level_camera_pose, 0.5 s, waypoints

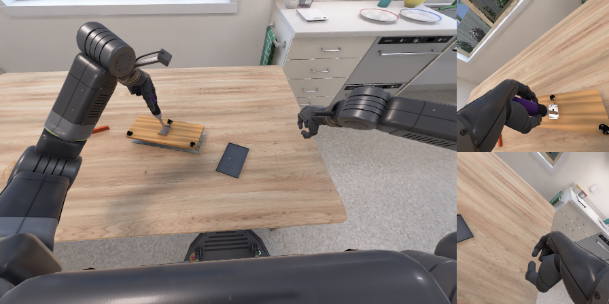R 260 419 352, 0 100 0, -6 0 100, 2, tips 18 34 107, 18 60 108, 7 43 74, -10 40 66, -21 39 60. L -257 354 419, -3 100 -9, 28 -8 -96, 23, tips 16 -27 124, 23 -65 125, 6 -65 125, -11 -43 56, -22 -42 51. Base. Head -3 53. Camera 561, 0 84 54, 100 0 0
R565605338500600500494500600002t500500500i500500500m500500500r500500500l500500500 L436589355497600491528492404023t500500500i500500500m500500500r500500500l500500500 B500500500 E500500

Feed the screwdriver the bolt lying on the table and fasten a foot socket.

R565605338500600500494500600003i499501500m500500499 L436592355497600491528492404008t502470488i498516494m500512495l501501501
